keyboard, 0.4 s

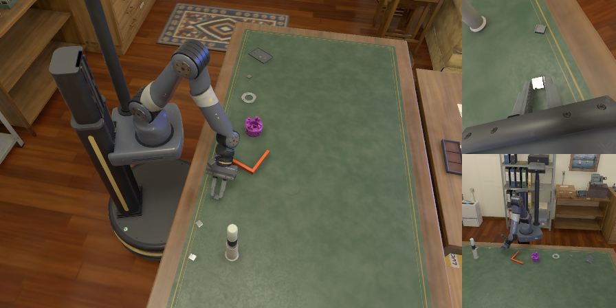R -48 1177 682, -19 77 -61, -96 0 29, 22. Base. Camera 1205, 0 80 59, 100 0 0

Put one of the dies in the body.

> d13 r48 w61 i15 j1 x22
